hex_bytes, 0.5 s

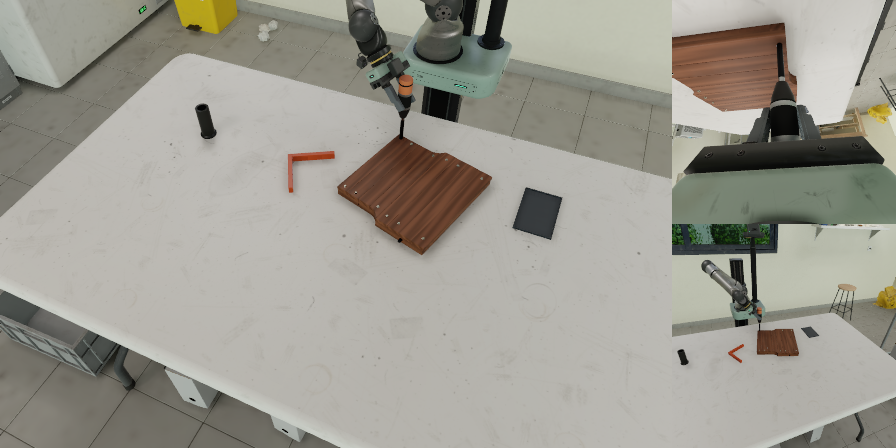R 156 930 1177, 49 74 -46, 68 1 73, 36. Base. Camera 1849, -2 77 63, 100 3 0

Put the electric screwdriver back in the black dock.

76C7A168D868802861C29800800800
